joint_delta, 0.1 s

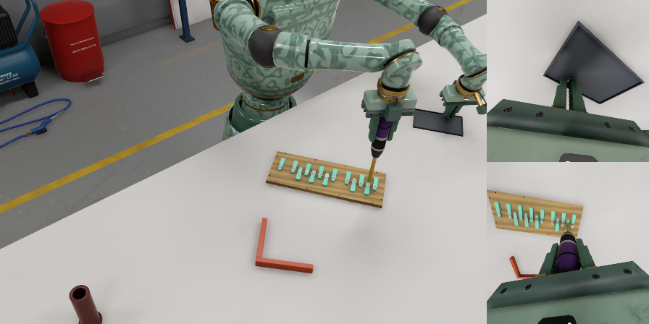R joints 116 24 -96 65 137 -113 110, 638 -180 951, 0 0 -100, 54 84 0, 32. L joints 80 28 -66 66 120 -140 -125, 580 261 777, -25 15 -96, -53 -85 1, 7. Torso joints 208. Base. Camera 1151 -999 1704, -58 45 -68, 61 79 1

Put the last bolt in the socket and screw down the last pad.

R499499500497500500498491 L498500501499498502500502 B500500500
